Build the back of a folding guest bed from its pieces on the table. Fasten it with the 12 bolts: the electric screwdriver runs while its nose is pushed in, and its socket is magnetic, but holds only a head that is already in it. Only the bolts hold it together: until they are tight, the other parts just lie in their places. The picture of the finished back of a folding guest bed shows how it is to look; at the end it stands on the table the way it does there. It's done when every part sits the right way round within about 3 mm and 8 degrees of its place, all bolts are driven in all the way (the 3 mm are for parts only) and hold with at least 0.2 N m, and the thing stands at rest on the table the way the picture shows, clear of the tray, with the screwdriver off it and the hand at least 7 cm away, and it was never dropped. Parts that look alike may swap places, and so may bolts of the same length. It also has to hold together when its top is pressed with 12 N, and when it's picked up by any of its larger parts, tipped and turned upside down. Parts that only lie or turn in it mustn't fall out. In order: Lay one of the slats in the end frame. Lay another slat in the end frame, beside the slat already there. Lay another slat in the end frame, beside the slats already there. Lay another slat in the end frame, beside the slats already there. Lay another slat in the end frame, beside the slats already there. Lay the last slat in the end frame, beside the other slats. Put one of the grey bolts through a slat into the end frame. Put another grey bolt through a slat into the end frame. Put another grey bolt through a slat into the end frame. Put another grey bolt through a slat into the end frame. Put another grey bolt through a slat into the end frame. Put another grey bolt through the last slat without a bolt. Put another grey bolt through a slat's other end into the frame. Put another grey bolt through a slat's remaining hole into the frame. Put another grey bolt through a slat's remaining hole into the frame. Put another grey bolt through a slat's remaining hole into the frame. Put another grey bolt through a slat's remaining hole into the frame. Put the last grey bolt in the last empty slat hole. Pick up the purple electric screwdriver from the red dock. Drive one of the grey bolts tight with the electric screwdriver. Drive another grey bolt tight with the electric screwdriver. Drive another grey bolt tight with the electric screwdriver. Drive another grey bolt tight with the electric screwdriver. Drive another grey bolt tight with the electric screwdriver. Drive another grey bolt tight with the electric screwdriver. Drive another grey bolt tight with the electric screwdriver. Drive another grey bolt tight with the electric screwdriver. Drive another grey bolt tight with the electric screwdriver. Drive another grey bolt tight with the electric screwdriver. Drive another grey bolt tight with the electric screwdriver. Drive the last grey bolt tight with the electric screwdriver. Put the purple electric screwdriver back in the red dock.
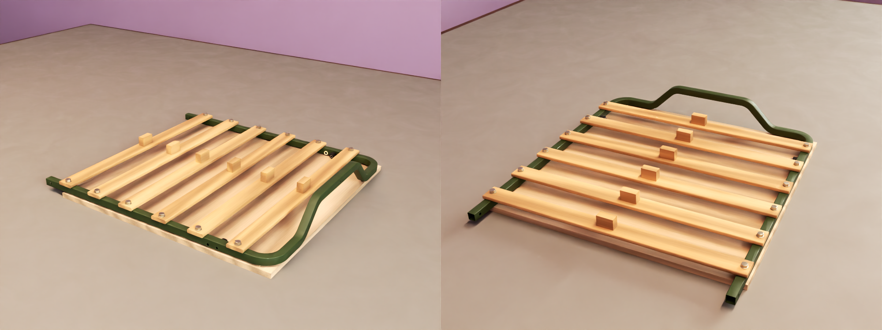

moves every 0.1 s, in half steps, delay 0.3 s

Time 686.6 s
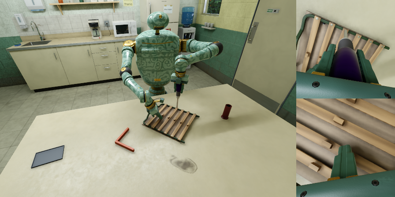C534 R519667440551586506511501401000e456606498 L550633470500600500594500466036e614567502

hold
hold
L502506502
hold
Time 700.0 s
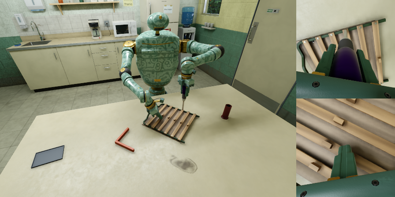C534 R519667440551586506511501401000e455607498 L560634463501600500547499412036e619573503

L502480500
L507470496
L515474493
L525484484
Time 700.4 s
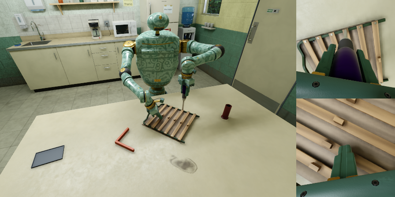C534 R519667440551586507511501401000e454607498 L560632463501600500547500412036e619572504

L539494473
L539502473
L529510481
L514510489
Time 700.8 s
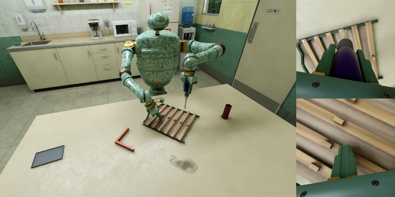C534 R519667440551586506511501401000e454607498 L566628459501600500547500412036e621571505

L505506495
L500502500
hold
hold
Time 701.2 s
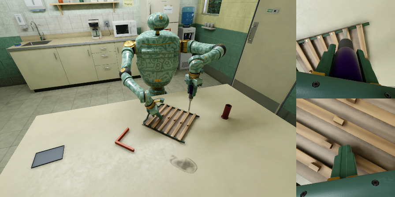C534 R519667440551586506511501401000e454607498 L570630456501600500547499412036e622573506

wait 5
L498500500
L498504498
L500504498
L502504498
L500506500
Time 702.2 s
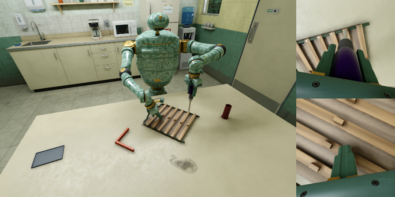C534 R519667440551586506511501401000e454607498 L569631457501600500547499412036e622573506

L500506500
L500506500502492500500
L500506500502478500500
L500506502500468500500
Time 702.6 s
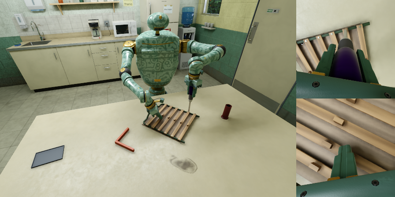C534 R519667440551586506511501401000e455607498 L569632456501600500547499412036e622573505

L500506502500464500500
L502506500502462502500
L502506500502462502500
L500506500500464500500
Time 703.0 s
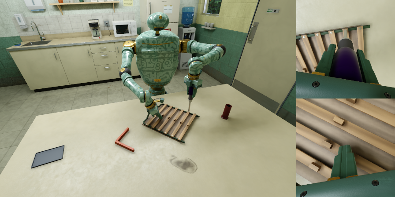C534 R519667440551586506511501401000e455607498 L569632457501600500562499421036e622572505

L500504500500464500500
L500506500502464500500
L500506500500464500500
L500506502500464500500
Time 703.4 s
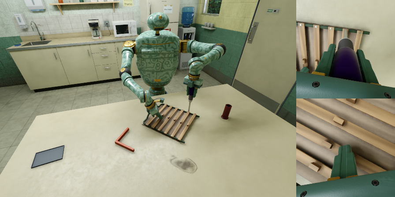C534 R519667440551586506511501401000e455607498 L569632456501600500581500442036e621571505

L500506500500464500500
L500506500502462500500
L500506500502462500500
L502506502500472500500
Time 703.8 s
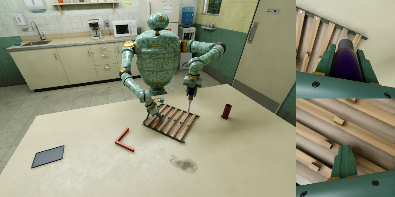C534 R519667440551586506511501401000e455607498 L569633456500600500594499466036e621569506

L502506502
hold
L500506500502498500500
hold
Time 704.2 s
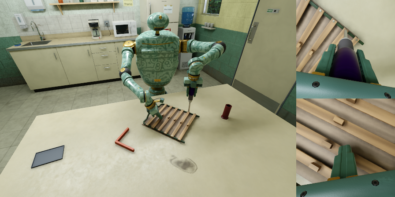C534 R519667440551586506511501401000e455607498 L569633456500600500599500488036e621568506

hold
hold
hold
L500508500
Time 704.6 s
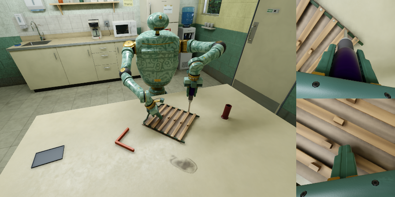C534 R519667440551586506511501401000e455607498 L569633456500600500599500489036e621568506

hold
hold
hold
L500508502
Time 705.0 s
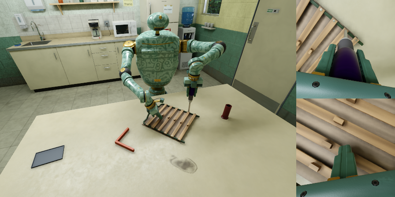C534 R519667440551586506511501401000e455607498 L569633456500600500599500489036e621568505

hold
hold
hold
hold
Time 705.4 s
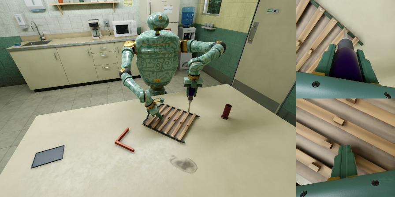C534 R519667440551586506511501401000e455607498 L569633456500600500599500489036e621568505

L502508500
hold
hold
L500508502
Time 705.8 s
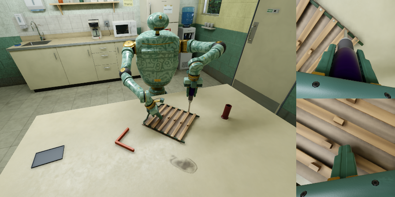C534 R519667440551586506511501401000e455607498 L569633456500600500599500489036e621568505

hold
hold
hold
hold
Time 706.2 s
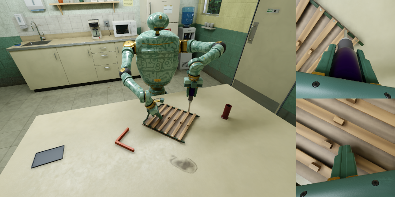C534 R519667440551586506511501401000e455607498 L569633456500600500599500489036e621568505

hold
hold
hold
hold
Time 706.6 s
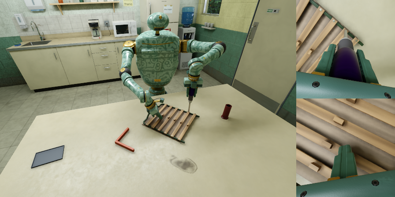C534 R519667440551586506511501401000e455607498 L569633456500600500599500489036e621568505

L500508500
hold
hold
hold
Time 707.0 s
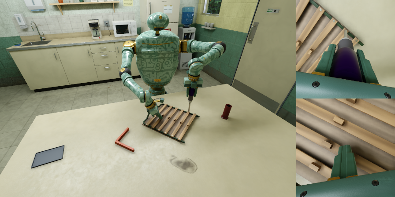C534 R519667440551586506511501401000e455607498 L569634456500600500599500489036e621568505

hold
hold
hold
Le506534501
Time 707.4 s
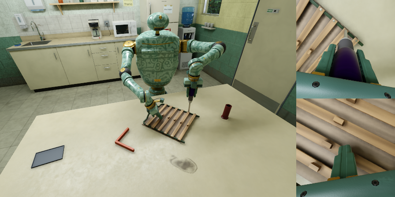C534 R519667440551586506511501401000e455607498 L569634456500600500600500490036e621568505

hold
hold
hold
hold
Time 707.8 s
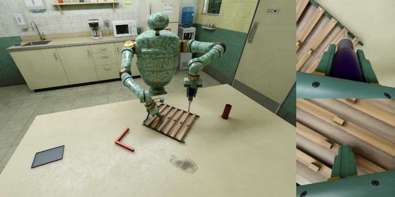C534 R519667440551586506511501401000e455607498 L569634456501600500599499489036e621572505

hold
hold
L500504502
L502498502
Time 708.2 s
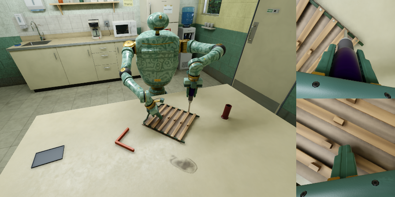C534 R519667440551586506511501401000e455607498 L569634456500600500599500489036e621572505

L502488500
L502480500
L505472497
L512476491
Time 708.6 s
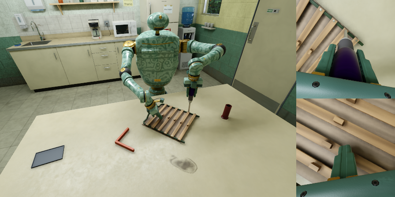C534 R519667440551586506511501401000e455607498 L569633456500600500599500489036e622572506

L524484480
L536494471
L537504473
L527508484
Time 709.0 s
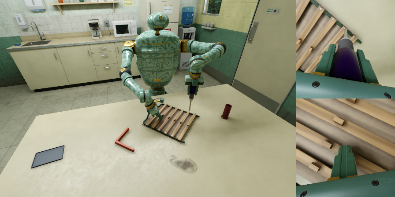C534 R519667440551586506511501401000e455607498 L571629455500600500599500489036e622570506

L515508493
L505506497
hold
L500500500
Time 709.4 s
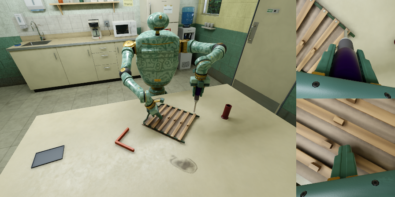C534 R519667440551586506511501401000e455607498 L578630450500600501599500489036e623571506

hold
hold
hold
hold
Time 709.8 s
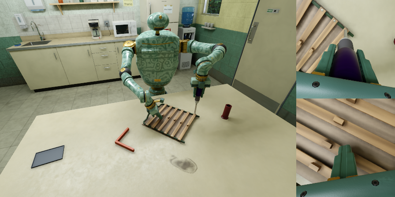C534 R519667440551586506511501401000e455607498 L579630450500600500599500489036e623572506

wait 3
L502502498
L502506498
L502506498
L500506500
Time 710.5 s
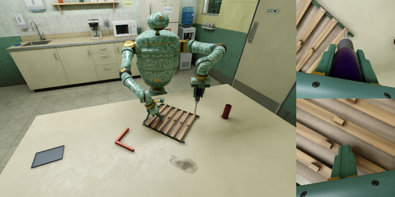C534 R519667440551586506511501401000e455607498 L579631450500600500599500489036e623572506

L500508500
L500508500500504502500
L500506500500516502500
L498506500500528500500
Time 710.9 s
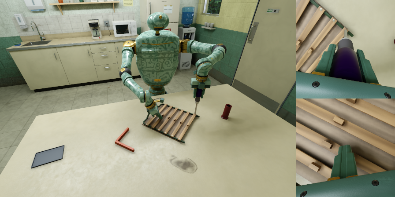C534 R519667440551586506511501401000e455607498 L579632450501600500599499489036e623572506

L498506500500536500500
L500506500500538502500
L500506500500536502500
L500508500500536502500
